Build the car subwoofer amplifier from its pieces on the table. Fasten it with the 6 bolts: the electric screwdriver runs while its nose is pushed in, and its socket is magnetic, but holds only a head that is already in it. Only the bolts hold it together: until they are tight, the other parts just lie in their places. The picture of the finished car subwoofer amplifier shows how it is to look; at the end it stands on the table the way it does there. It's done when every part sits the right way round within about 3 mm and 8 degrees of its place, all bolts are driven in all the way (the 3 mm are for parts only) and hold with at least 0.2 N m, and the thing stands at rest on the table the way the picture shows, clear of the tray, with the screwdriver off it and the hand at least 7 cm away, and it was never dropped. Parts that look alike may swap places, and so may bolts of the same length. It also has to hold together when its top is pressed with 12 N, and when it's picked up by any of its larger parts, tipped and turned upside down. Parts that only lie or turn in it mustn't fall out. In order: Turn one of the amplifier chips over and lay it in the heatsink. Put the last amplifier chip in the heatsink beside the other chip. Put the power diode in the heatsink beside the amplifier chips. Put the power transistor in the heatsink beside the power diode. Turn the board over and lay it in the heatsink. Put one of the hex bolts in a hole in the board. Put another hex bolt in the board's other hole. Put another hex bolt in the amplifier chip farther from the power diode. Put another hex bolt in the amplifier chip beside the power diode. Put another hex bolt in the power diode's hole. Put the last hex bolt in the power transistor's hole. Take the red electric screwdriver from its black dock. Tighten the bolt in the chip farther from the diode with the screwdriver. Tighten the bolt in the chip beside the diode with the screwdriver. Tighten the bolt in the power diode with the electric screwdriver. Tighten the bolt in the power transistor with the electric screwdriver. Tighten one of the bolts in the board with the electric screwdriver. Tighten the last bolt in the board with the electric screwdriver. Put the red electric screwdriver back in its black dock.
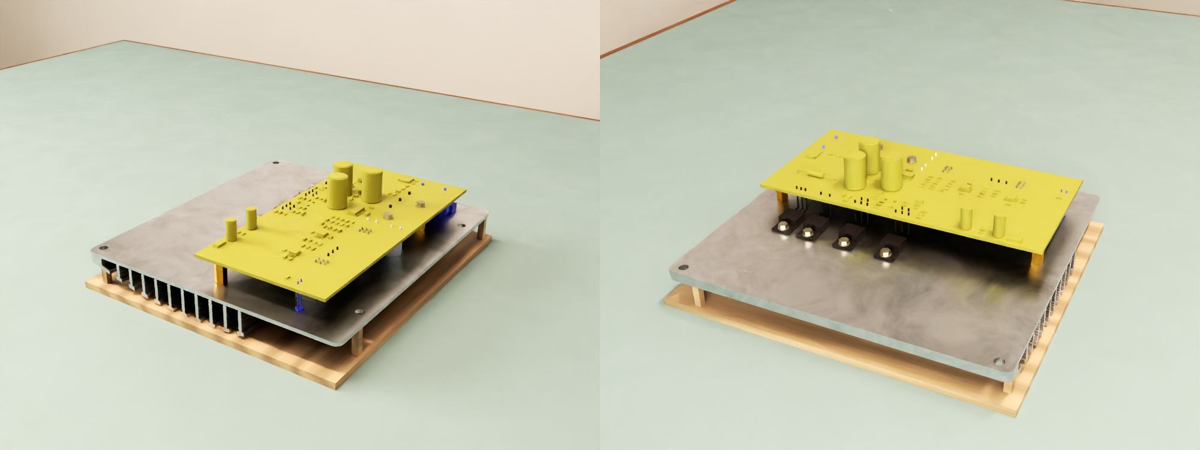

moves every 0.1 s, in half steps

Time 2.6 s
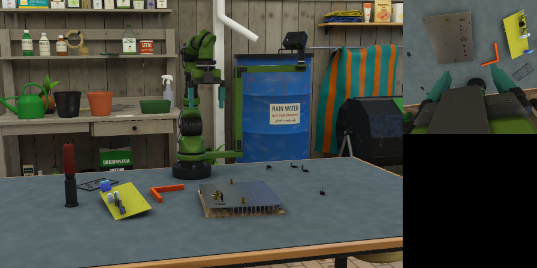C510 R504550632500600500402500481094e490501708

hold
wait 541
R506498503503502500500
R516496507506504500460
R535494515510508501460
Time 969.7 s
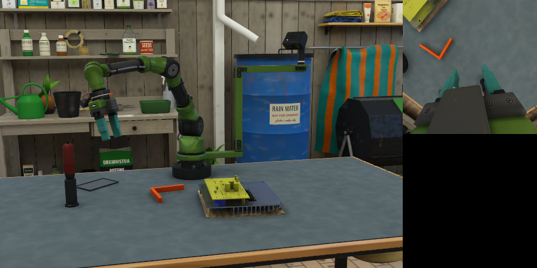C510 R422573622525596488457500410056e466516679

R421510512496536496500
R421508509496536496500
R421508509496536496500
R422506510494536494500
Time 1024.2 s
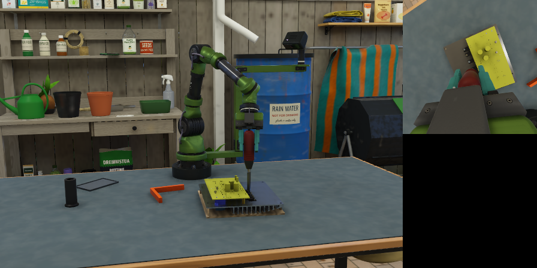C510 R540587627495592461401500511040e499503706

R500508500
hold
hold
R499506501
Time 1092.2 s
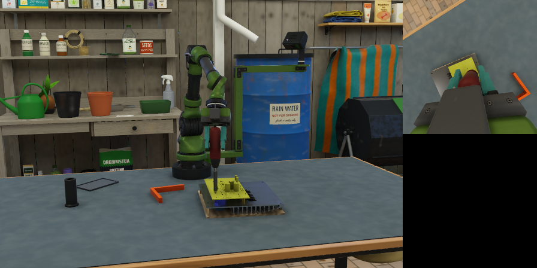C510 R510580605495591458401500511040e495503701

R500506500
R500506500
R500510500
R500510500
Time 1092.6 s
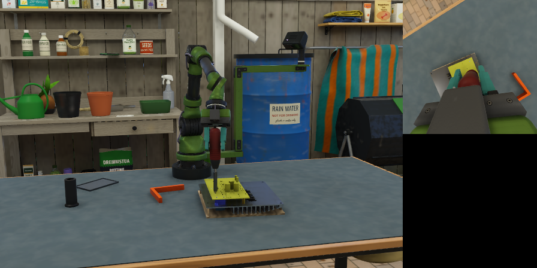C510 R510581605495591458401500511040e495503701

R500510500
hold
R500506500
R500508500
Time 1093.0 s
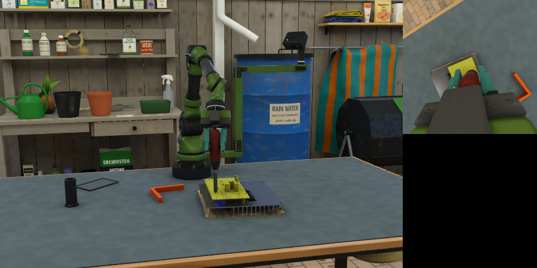C510 R510581605496591458401500511040e495503700

hold
hold
hold
R500508500
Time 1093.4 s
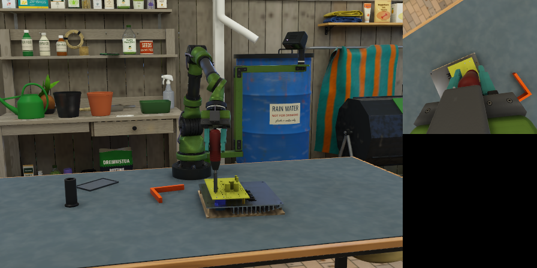C510 R510582605496591458401500511040e495503700

hold
R500508500
R500508500
hold
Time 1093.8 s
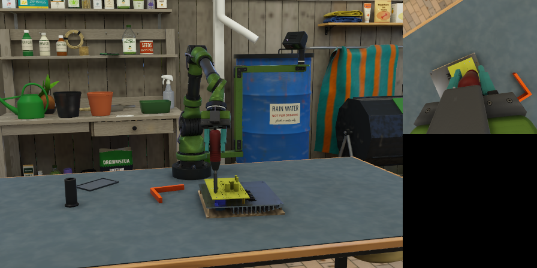C510 R510582605496591458401500511040e495503700

R500508500
hold
R499510499
hold
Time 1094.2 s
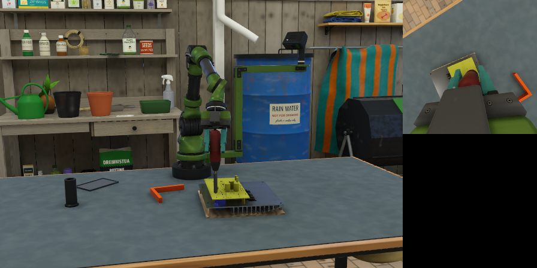C510 R510582605496591458401500511040e495503700

hold
R500510500
hold
hold
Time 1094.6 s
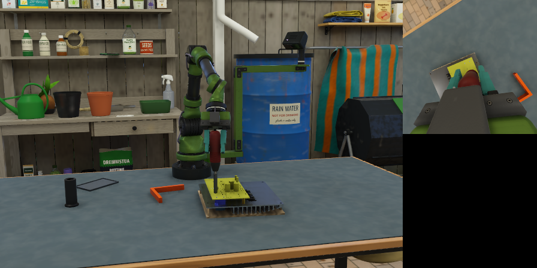C510 R510583605496591458401501511040e495504700

R500510497
hold
R500510500
R500510500
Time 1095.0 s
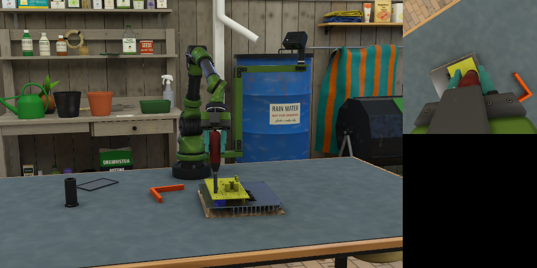C510 R510583605496591459401500512040e495504700

hold
R500510497
hold
R500512500
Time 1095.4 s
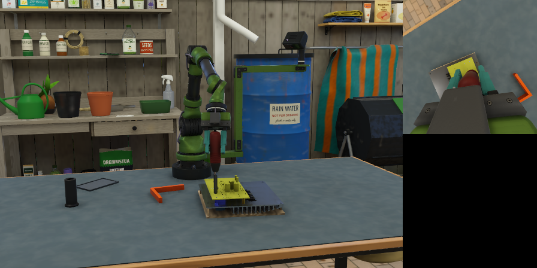C510 R510583605496591459401500510040e495504699

hold
hold
hold
hold
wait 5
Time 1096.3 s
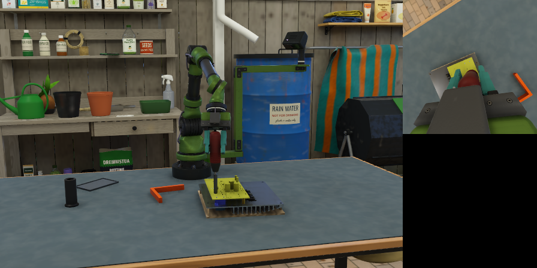C510 R510583605495591459401500511040e495504700

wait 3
R499508499
R500500500
R501486501
R501474504
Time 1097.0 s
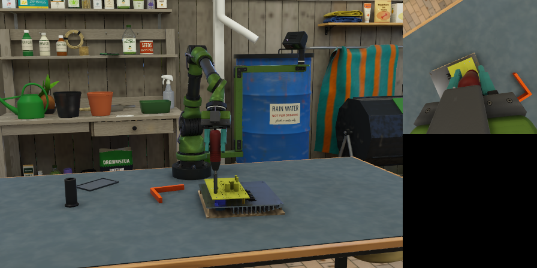C510 R510582605495591458401500512040e495503700

R501460513
R503454523
R506468528
R506488531
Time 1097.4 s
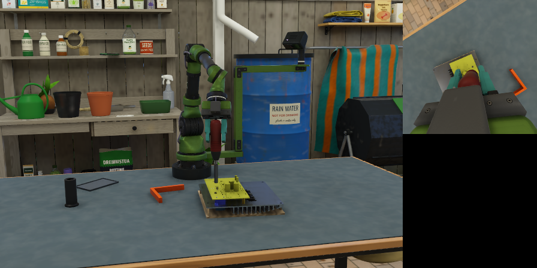C510 R511574610495591458401500511040e493502706

R506506531499500499500
R504514527
R503516517
R500516508
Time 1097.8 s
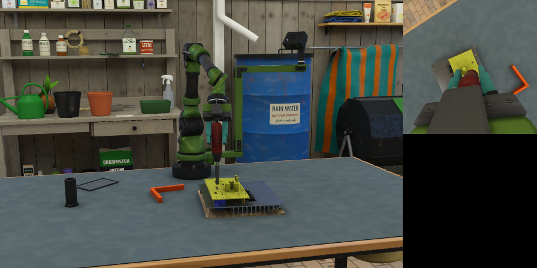C510 R512577615496590457401501511040e492501710

R500510503
hold
hold
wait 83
R499502501
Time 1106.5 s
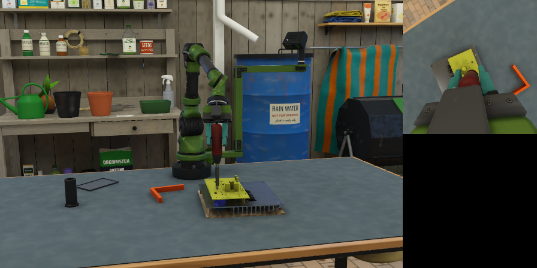C510 R512579615496590458401501511040e492501710

R499506501
R500506500
R500506500
R500506500
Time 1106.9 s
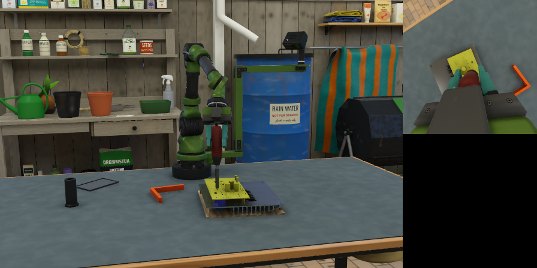C510 R512580615496590458401501511040e492501709

R499504501
R499504501
R499504501
hold
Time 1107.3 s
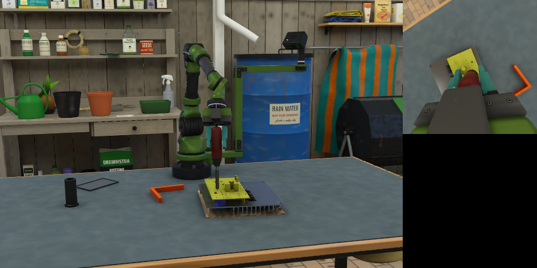C510 R511581615496590458401501511040e492501709

R500506500
R500506500
R500506500
R500506500
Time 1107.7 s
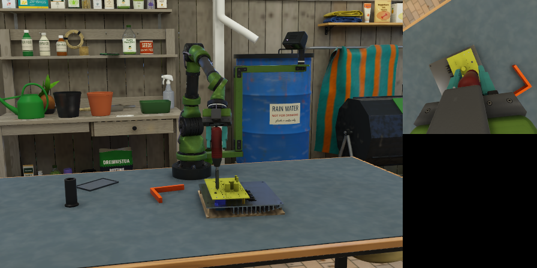C510 R512581615496590458401501511040e492501709

R500508500
hold
R499508499
R499510499
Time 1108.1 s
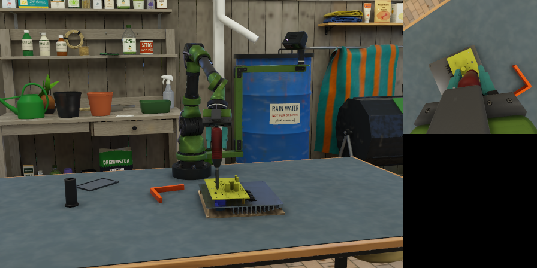C510 R512582615496591458401501511040e492501709

hold
hold
R500510500
hold
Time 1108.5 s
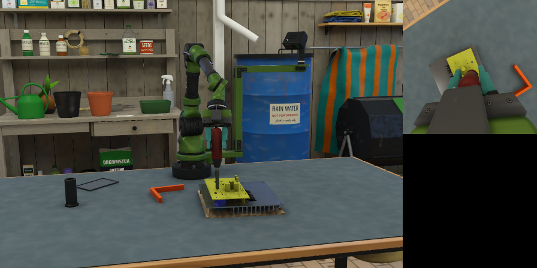C510 R512582615496591458401501511040e492501709

hold
hold
R500510500
hold
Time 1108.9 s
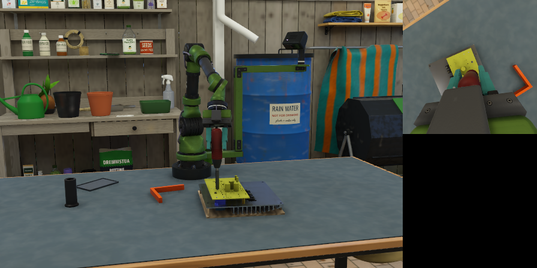C510 R512582615496591458401501511040e492501708

R500510500
hold
R499510501
R499510501
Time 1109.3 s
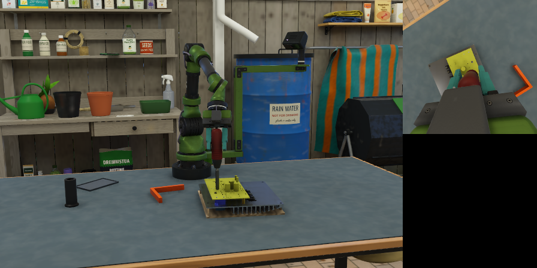C510 R512583615496590457401501511040e492501708

R499510501
R500512500
hold
R499512501
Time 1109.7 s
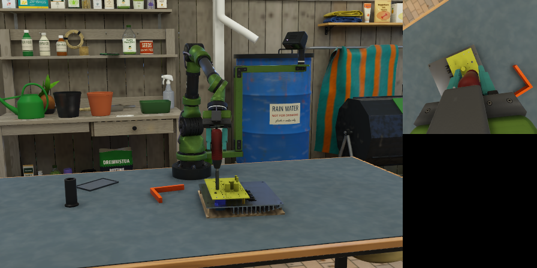C510 R512583615496590458401501511040e492501708

R499512501
hold
hold
hold
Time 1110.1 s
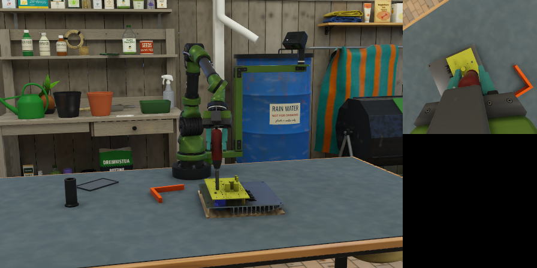C510 R512583615496590457401501511040e492501709

hold
hold
hold
hold
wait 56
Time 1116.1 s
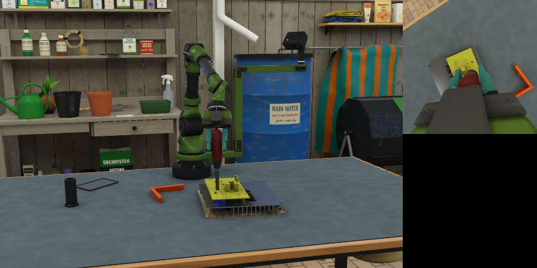C510 R512583615496590457401501511040e492501709

R499504501
R499496501501500501500
R494484500501498501500
R484470501501496501500
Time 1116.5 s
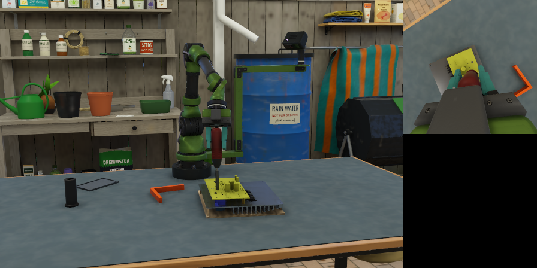C510 R511581615497590457401502510040e492501709

R469450503501494501500
R456444504499492501500
R436448502499490501500
R422454502500490500500
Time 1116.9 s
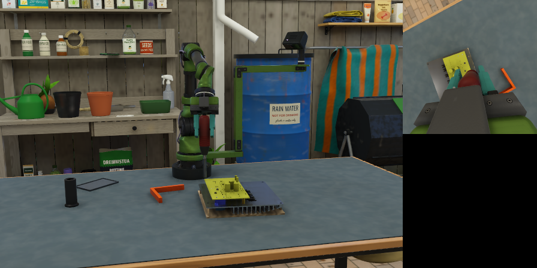C510 R499570616499591458400500504040e488500715

R412462503500490500500
R407470506500490500500
R402480505500488500500
R401488503500488500500
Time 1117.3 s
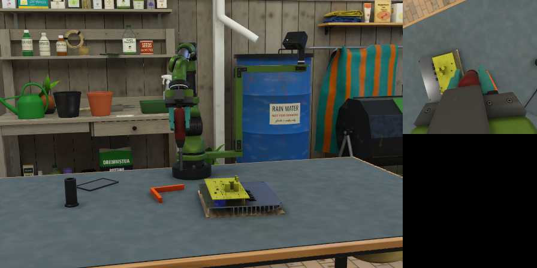C510 R479565617503591458400501495040e486500718

R402488502499490501500
R401488500500490503500
R402490499501490501500
R402492502500490500500
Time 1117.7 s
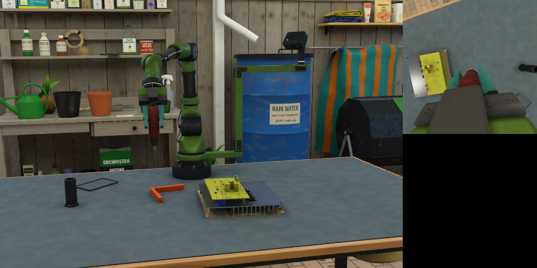C510 R457563617506591458401501488040e485501713

R401494503499490501500
R398496506499490501500
R400498505500490500500
R398498503500490500500
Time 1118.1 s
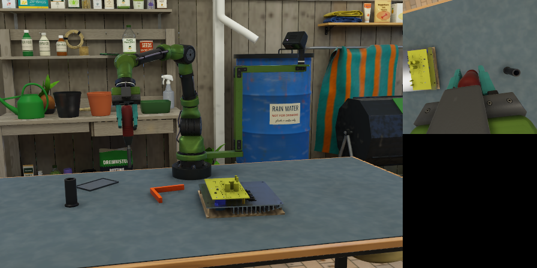C510 R438562618509591458402501482040e482503702

R398500506500490503500
R398502509500490503500
R400502508499490501500
R401504506500490500500
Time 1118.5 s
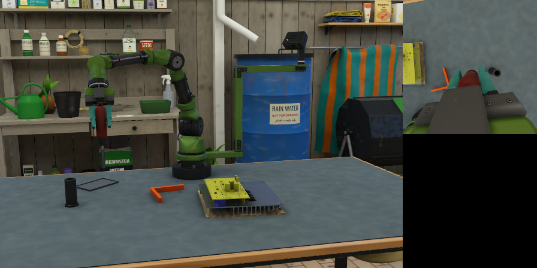C510 R413563620512591459404501473040e471509690

R401508503500488500500
R402514502499488501500
R414520505499490501500
R429522506499490501500
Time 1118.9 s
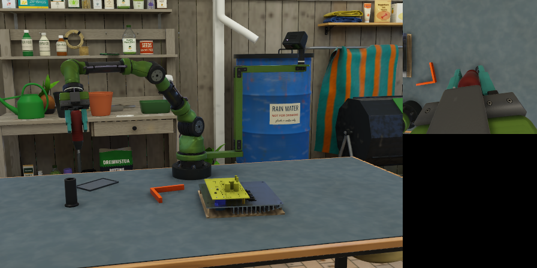C510 R395566621515591461406501466040e454520682

R446520503499490501500
R463516500499492501500
R482512499
R494508500
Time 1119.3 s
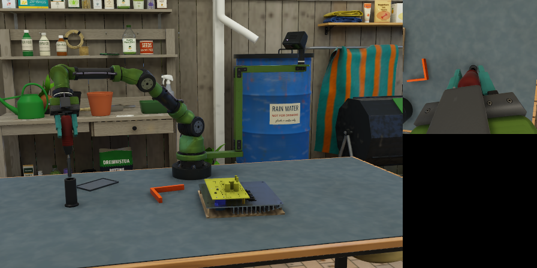C510 R387571621517590461408500460040e445527680

hold
R500498500
hold
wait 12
R500500500
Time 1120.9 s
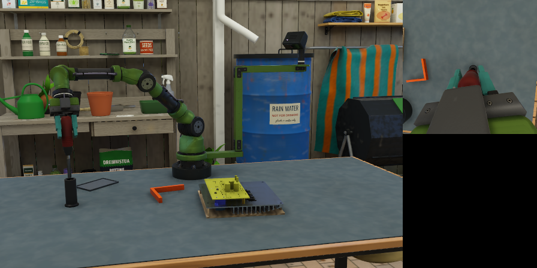C510 R387571621517590461408500460040e445527680

R500504500
R500514500
R500522500
R500530500501500499500
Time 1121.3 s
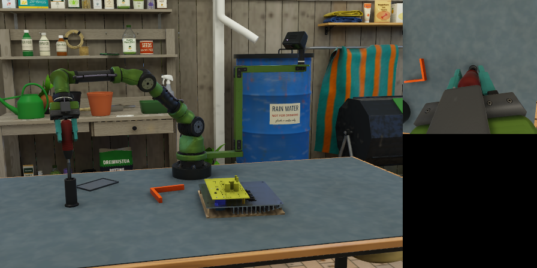C510 R387574621517590461408500460040e445527680

R501536501
R501542501
R501544499
R501546499e504506487
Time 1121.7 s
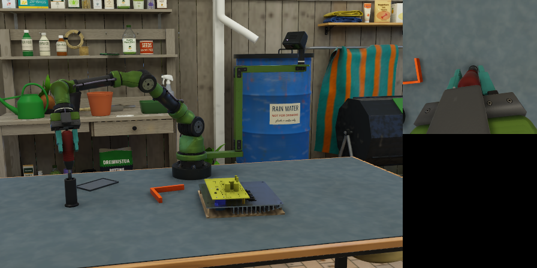C510 R387585621518590461408501460040e445528679

R500544500
R499538501
R500530500
R500522500
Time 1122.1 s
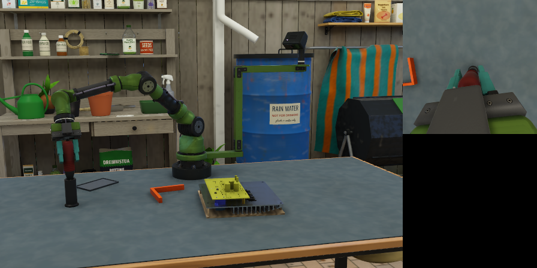C510 R387593621518590461408501460040e446529677

R501514501
R500508503
R500504500
hold
R499500499
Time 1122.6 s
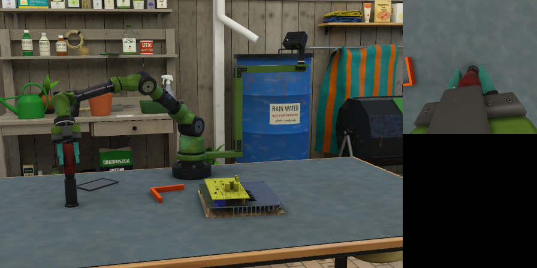C510 R387595621517591461408501460040e445530677

hold
hold
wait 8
R500502500499500501516
hold
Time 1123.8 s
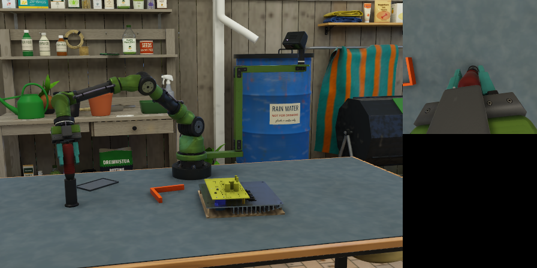C510 R387595621518591461408501460040e445530677

hold
hold
hold
hold
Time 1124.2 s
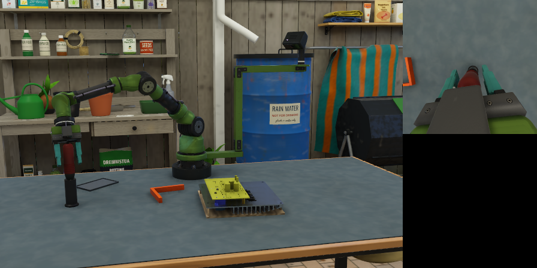C510 R387595621517591461408501460056e445530677

R499496501
R497488503
R496476507
R496462510
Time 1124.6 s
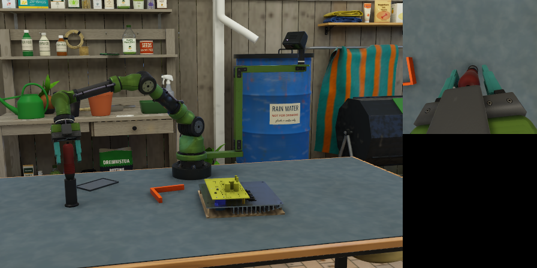C510 R386593622517590461408501460056e445529678

R494452514
R494450517
R493450518
R493452516
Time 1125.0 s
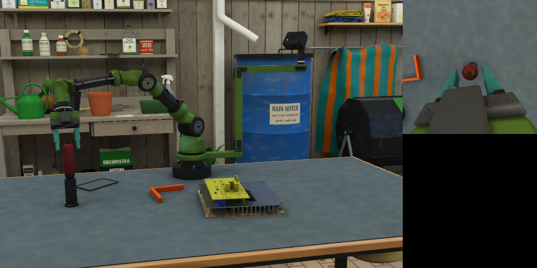C510 R385582625517590461408500461056e445526681

R493462513
R493474510
R496486507
hold
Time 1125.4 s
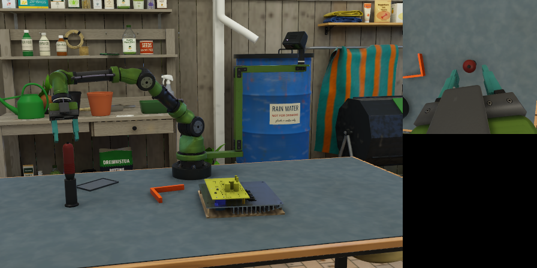C510 R384576628517591461408500460056e444526682

hold
hold
hold
hold
